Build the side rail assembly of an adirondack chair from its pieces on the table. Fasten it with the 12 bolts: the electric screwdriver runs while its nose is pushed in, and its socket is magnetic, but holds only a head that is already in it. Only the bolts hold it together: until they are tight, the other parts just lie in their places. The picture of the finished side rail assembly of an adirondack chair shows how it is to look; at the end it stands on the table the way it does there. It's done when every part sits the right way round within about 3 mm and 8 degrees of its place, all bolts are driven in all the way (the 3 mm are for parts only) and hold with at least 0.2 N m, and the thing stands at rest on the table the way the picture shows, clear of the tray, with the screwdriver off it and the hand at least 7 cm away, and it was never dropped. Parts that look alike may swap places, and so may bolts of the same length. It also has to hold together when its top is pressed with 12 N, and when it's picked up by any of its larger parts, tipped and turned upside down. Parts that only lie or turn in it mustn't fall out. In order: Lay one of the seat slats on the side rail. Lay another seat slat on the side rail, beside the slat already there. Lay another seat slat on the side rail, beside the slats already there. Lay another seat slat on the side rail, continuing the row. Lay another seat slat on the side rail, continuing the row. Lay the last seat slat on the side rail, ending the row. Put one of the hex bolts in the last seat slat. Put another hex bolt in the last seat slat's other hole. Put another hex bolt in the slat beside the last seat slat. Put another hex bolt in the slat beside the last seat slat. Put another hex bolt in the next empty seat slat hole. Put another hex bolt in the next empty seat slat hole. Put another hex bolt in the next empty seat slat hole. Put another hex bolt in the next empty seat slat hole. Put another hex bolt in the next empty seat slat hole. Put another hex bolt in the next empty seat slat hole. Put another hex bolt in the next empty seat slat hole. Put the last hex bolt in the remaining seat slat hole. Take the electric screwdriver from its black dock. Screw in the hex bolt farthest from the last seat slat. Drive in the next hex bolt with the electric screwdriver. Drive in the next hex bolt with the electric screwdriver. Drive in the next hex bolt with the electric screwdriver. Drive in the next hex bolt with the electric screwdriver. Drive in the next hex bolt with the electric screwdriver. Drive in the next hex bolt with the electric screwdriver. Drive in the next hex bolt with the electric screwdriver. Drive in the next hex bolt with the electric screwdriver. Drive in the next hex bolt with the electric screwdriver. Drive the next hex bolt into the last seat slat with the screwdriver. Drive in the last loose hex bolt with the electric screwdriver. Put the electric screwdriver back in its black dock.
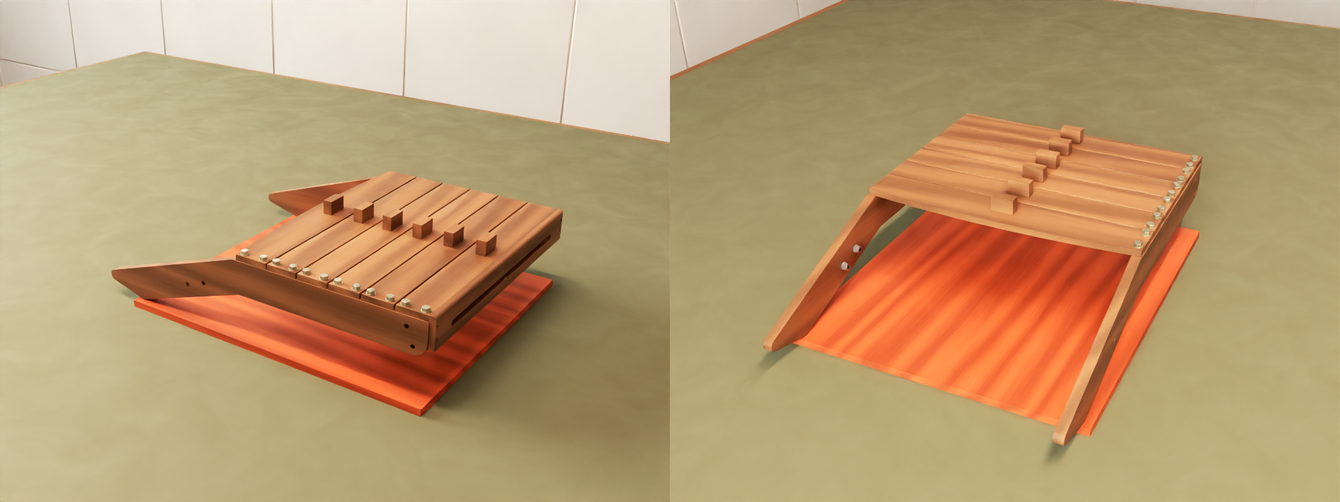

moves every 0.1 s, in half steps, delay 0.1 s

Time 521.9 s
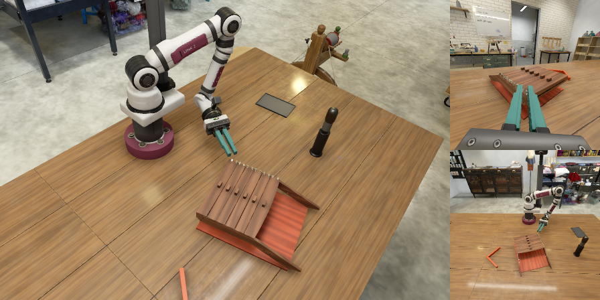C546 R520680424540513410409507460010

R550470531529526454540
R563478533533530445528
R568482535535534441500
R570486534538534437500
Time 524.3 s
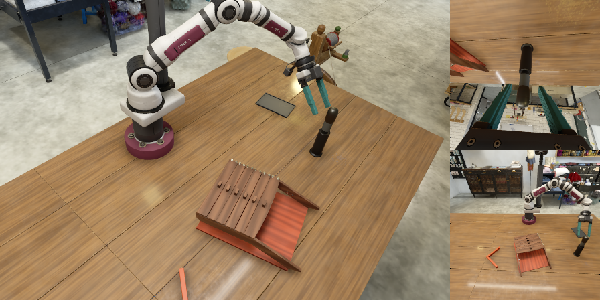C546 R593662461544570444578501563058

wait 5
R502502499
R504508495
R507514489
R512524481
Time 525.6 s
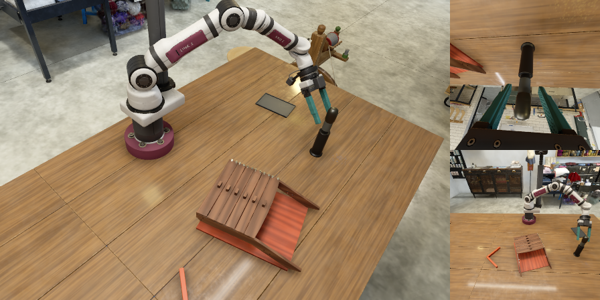C546 R597669455544571444578502563058

R513522483501500497500
R507514489
R506506494
hold
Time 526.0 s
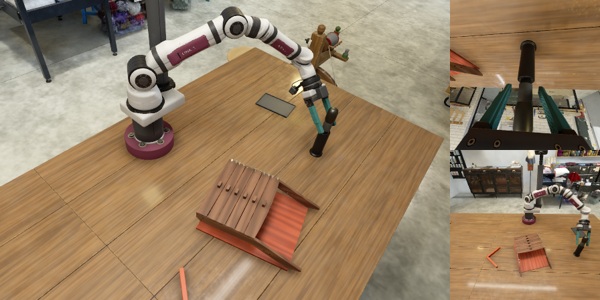C546 R600674451544570444578501563058

R500502500
R500500500500500500460
R500500500500500500460
R500500500500500500460
R500500500500500500460
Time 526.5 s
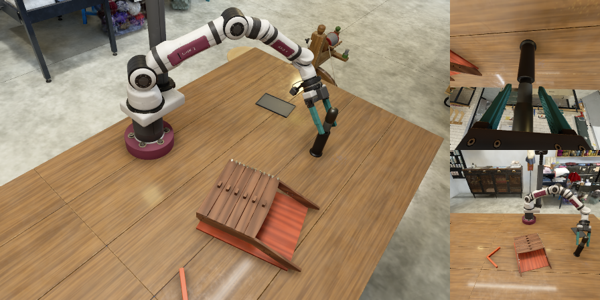C546 R601674451544570444578501563052

R500500500500500500462
hold
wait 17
R498494501
R498486501
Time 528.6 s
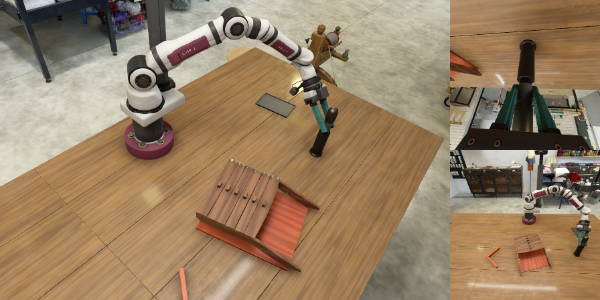C546 R601674451544570444578501563029

R498474501
R500458500
R501442502
R501432502
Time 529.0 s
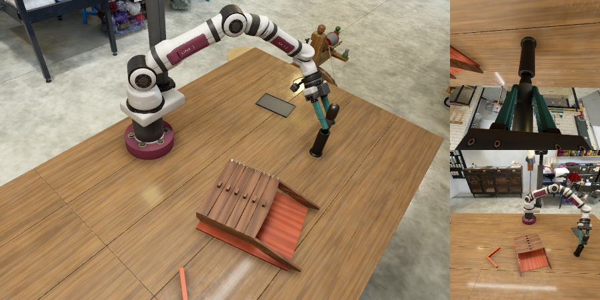C546 R600669451544570444578501563029

R500422500
R498416497
R489422493498504501500
R474436487498508501500
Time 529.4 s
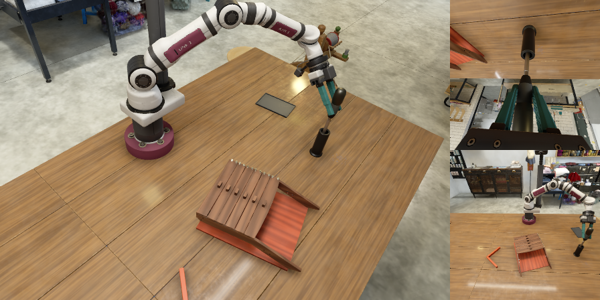C546 R600653451544570445578501563029

R451456479500512500500
R429476471500518500500
R411492465498522501500
R402502461498526501500
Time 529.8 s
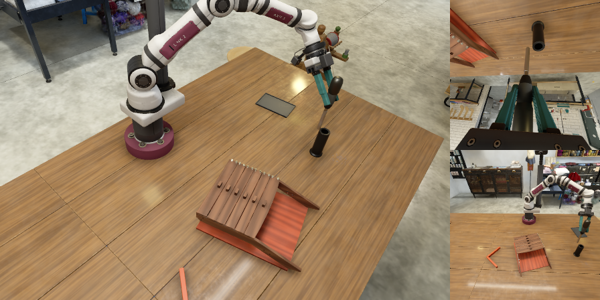C546 R590643447540570441583500556029

R396506458498528501500
R395508456499528503500
R396508458501528502500
R396508458501528502500
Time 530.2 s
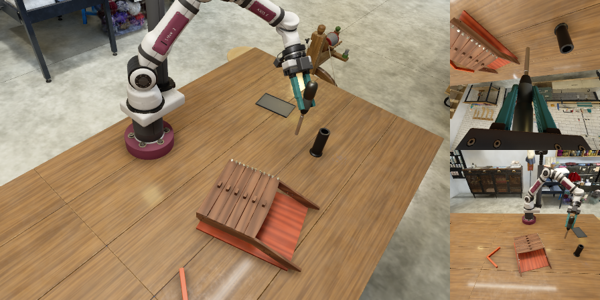C546 R569644438529570435591500541029

R396508458499528503500
R396508458499526503500
R397508457498526501500
R397508457498528501500
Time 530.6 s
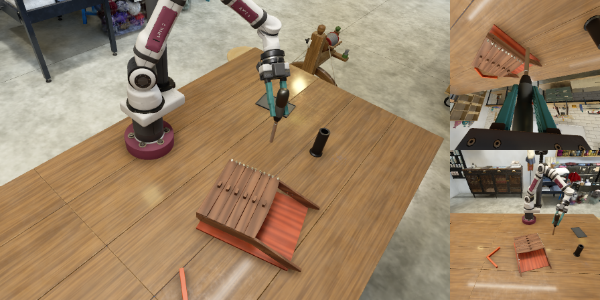C546 R547645430516570431597500523029

R400508458499526503500
R408510463501524502500
R426514471500520500500
R447516479498516501500
